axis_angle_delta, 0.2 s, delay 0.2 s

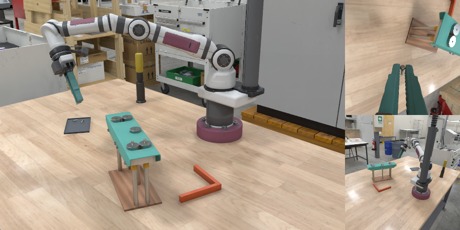R 457 -198 203, 2 57 -82, 13 81 57, 8. Camera 1021 874 600, -62 -69 -36, -74 67 -2

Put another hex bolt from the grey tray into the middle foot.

position: 0.9 9.0 2.9; rotation: 0.39 0.78 -0.50 23.6; gripper: 0.0
